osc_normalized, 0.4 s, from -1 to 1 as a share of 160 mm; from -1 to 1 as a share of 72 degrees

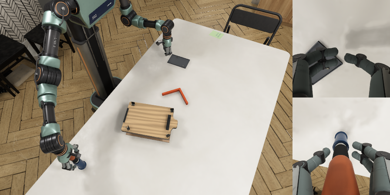R 407 -715 115, 3 2 -100, 34 -94 -1, 46, tips 0 -32 145, 12 31 147, -12 30 147. L 423 254 45, 0 1 -100, -76 66 0, 11, tips 0 14 130, 12 -14 131, -12 -14 131. Base. Camera 909 -742 1088, -32 45 -83, 85 52 -5

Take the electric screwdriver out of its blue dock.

[0.000, 0.000, 0.000, 0.000, 0.000, 0.000, 0.45, 0.000, 0.034, 0.000, 0.000, -0.045, 0.000, 0.000, -0.051, 0.000, 0.000, 0.000, 0.000, 0.000, 0.000, 0.000, 0.83, 0.000, 0.000, 0.000, 0.000, 0.000, 0.000, 0.000, 0.000, 0.000, 0.000, 0.000, 0.000]
